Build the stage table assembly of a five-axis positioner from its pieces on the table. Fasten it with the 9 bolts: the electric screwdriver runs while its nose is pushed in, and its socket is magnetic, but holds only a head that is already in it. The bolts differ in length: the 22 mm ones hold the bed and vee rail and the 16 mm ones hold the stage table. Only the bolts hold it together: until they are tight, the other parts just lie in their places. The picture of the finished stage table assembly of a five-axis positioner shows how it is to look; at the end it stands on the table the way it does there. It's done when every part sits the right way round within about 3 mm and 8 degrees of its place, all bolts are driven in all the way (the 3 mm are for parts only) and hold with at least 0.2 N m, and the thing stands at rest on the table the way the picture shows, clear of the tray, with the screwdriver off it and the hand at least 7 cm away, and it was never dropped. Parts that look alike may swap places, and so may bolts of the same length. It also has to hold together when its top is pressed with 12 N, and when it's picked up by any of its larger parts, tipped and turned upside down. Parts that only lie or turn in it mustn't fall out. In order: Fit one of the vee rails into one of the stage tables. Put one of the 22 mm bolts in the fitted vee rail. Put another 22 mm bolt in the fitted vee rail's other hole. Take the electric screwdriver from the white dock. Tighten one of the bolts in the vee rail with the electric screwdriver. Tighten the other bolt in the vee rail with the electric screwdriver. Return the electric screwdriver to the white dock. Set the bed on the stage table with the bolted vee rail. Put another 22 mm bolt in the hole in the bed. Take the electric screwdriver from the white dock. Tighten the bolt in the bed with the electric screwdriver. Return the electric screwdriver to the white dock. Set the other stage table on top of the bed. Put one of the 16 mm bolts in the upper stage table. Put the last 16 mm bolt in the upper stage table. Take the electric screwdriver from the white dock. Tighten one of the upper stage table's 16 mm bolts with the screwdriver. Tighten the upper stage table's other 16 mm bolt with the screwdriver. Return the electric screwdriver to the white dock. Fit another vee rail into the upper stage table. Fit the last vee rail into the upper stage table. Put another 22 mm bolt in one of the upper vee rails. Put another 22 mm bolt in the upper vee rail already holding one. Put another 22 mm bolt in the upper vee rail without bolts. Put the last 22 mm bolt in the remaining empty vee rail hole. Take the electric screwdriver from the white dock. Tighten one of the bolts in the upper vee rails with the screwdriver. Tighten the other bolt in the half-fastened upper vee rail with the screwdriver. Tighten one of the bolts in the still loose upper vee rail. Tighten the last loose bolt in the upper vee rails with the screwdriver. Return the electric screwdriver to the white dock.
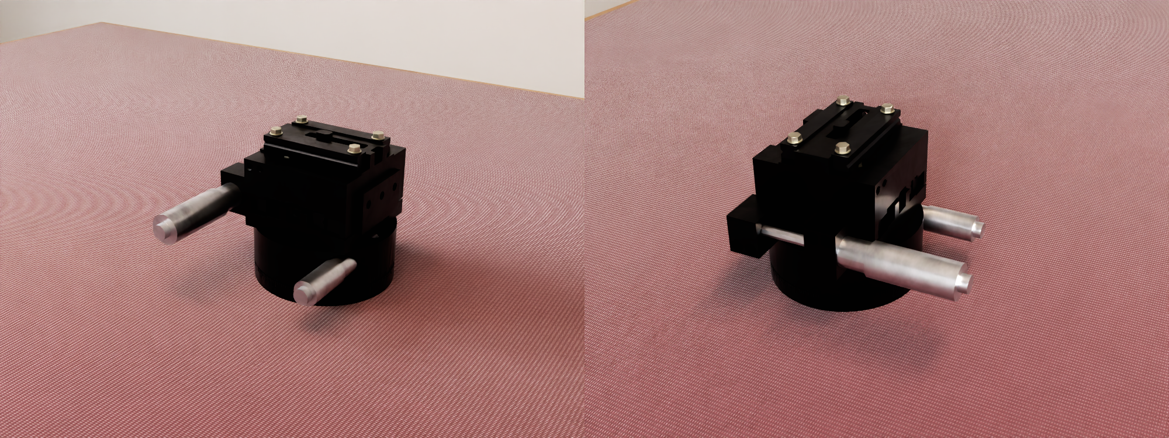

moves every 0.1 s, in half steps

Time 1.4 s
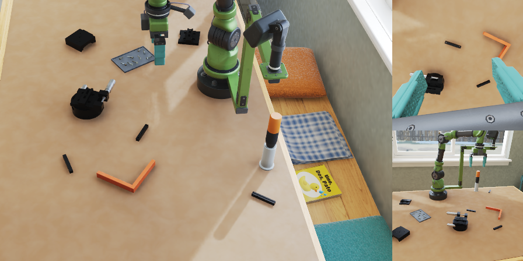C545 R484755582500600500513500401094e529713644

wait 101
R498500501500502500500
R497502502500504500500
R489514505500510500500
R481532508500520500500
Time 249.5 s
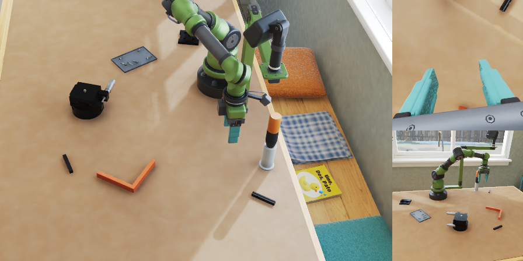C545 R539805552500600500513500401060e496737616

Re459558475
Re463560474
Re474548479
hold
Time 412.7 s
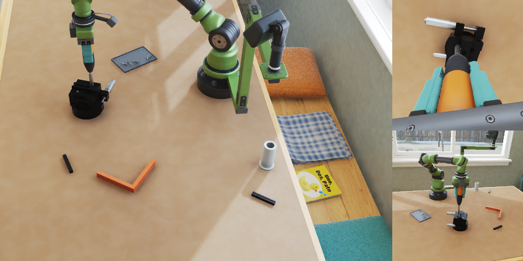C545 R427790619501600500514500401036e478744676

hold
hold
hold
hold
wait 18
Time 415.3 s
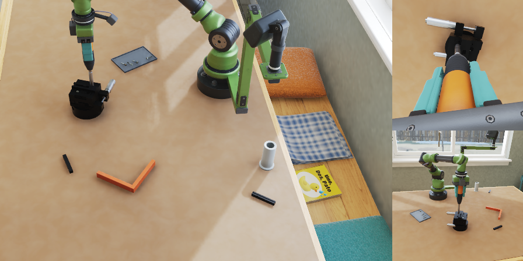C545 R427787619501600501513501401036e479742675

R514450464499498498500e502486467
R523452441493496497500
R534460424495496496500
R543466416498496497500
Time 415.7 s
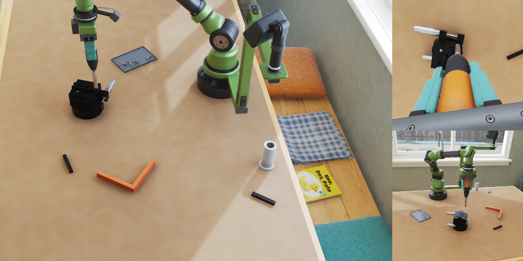C545 R433778605503600498516498401036e479739667

R549472414497496495500
R551476415495496496500e498498451
R554484418497496495500
R560488421496496493500
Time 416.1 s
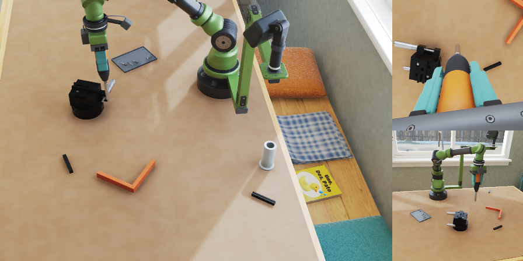C545 R444774587507600496519495402036e479738655

R564490423496496493500
R569492427497496492500e499506455
R574494431499498491500
R578494433499500491500
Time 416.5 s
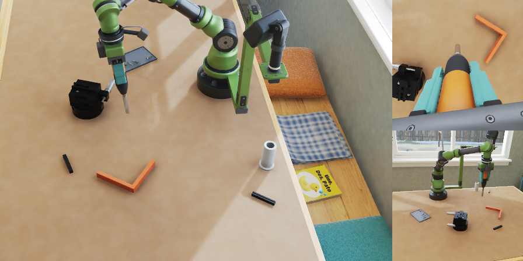C545 R460773571513599495520493402036e479739645

R580494437500500493500
R582494443500498493500
R585498450499498491500e504508463
R588500455501500490500
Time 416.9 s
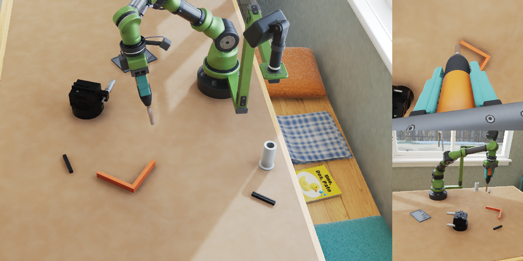C545 R478772559519598495521491403036e481740636

R591502460502502492500
R592504465502502492500
R590506473503500491500e502514470
R592506479505500489500
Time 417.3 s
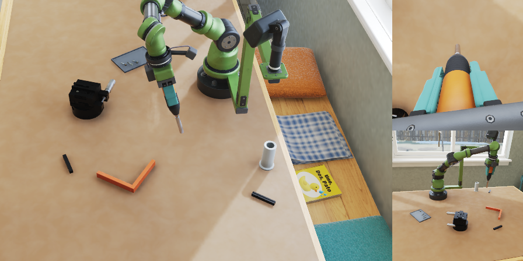C545 R498774552525597498519493402036e483741629

R594508483505502489500
R595508487503504491500
R597512493503504491500e501516476
R598520499506504491500
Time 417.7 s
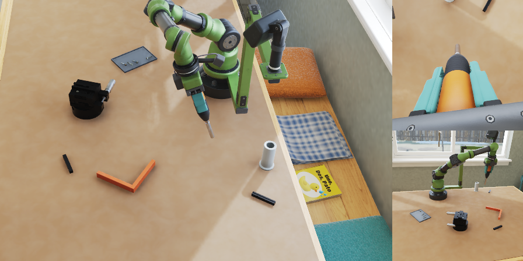C545 R516776550531595500517494402036e483744623

R597526505506502491500
R592530508507502493500e499524474
R582534510507504493500
R568536512506504494500
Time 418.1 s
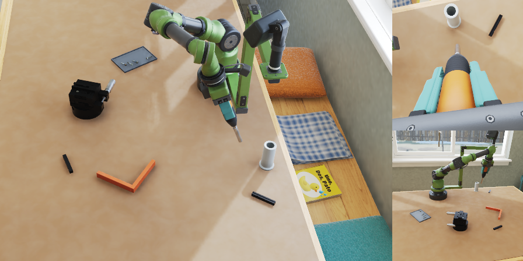C545 R538784552536593504514499401036e483749617

R550530510
R539522508
R543508507e505510482
R554498509
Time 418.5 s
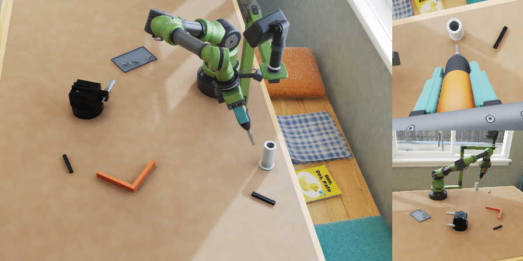C545 R548788553537593505513500401036e484752614

R560496510
R558498507
R541498504
R521498503
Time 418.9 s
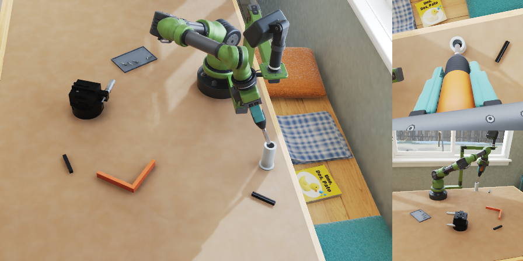C545 R558788555537593505513500401036e488751610

R508498502
hold
hold
hold
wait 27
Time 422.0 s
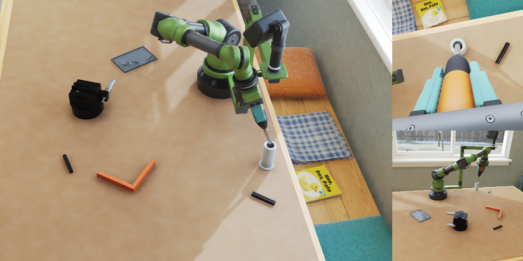C545 R559788555537593505513500401036e488751610

R502508499
R504524499501500502500e496516491
R510534501501500504500
R514536503500500507500
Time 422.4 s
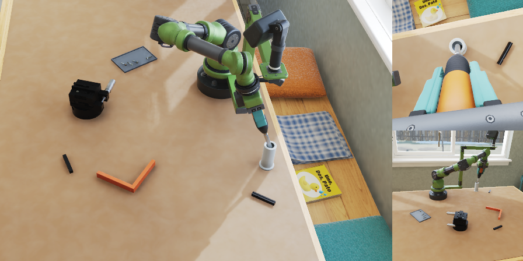C545 R561794555535594505513500401036e488753608

R516532502498500508500
R516530502497500509500
R516526502498500511500
R516522502498500511500
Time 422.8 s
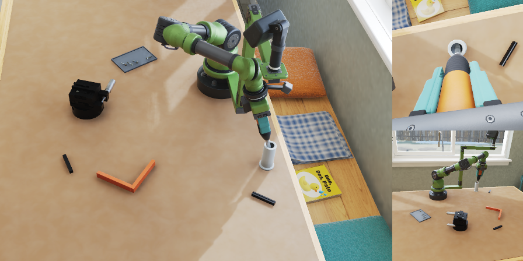C545 R564800555528596504513500401036e491752606

R513518501498500511500
R513516501499500513500
R512514504499500513500e523492487
R514510503497500514500
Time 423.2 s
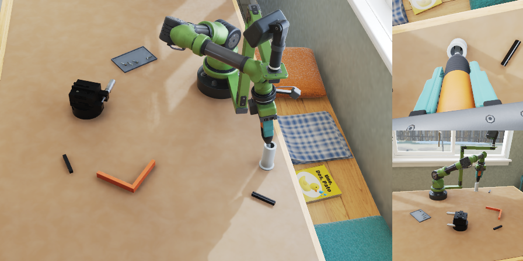C545 R567804556519598503513500401036e495750603

R514508503498500516500
R514508503497500517500
R514508503497500517500
R514506503498500516500
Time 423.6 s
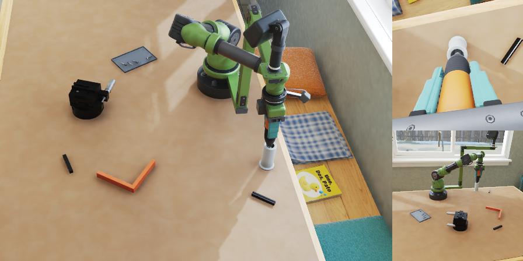C545 R570806556505600501513500401036e502747601

R510504501499500513500
R507500500498500508500
R503500501
R500502500
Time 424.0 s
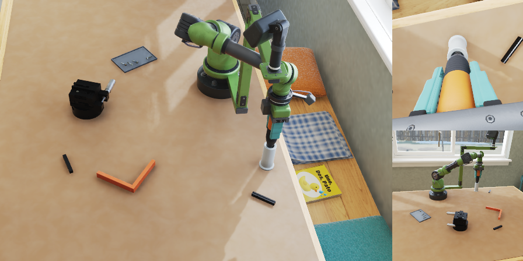C545 R571807556500600500513500401036e507745600

R500506500
R500508500
R500508500e496510493
R500506500
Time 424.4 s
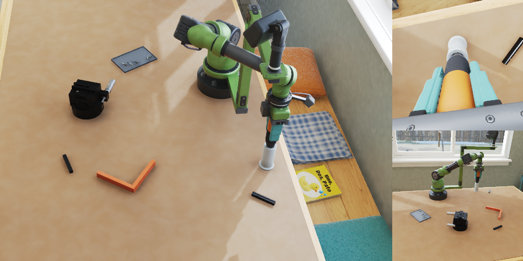C545 R571809556500600500513500401036e506746599

R500504500
R500502500
R498502501
hold
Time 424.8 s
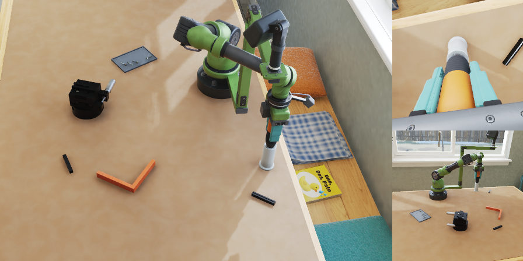C545 R572810557501600500513500401036e506747598

hold
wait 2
R499502498501500502524
hold
hold
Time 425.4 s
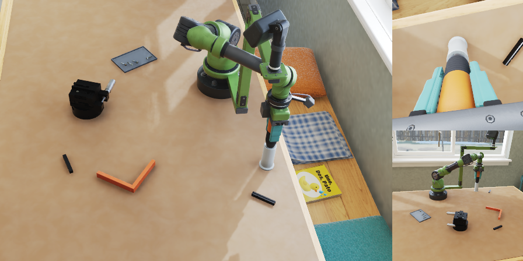C545 R572810556501600500513500401036e506747598

hold
hold
hold
hold
R498498501
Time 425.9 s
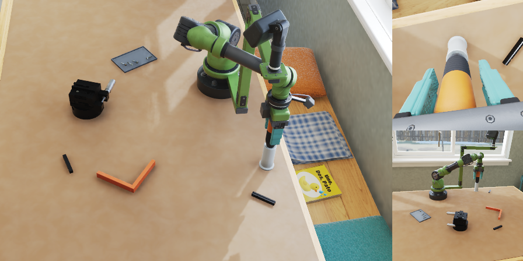C545 R571810556500600500513500401060e506747598

R494494502
R486488500
R476486497
R462488494
